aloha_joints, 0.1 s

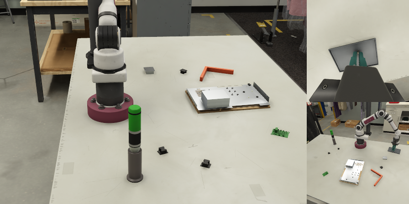R joints -89 50 91 -11 45 105, 8 447 775, -1 0 -100, -47 -88 0, 6. Camera 1 -1324 1496, 11 88 -47, 99 -11 2
[-1.550, 0.879, 1.590, -0.198, 0.782, 1.828, 0.08]

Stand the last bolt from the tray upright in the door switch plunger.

[-1.551, 0.879, 1.594, -0.197, 0.777, 1.831, 0.04]
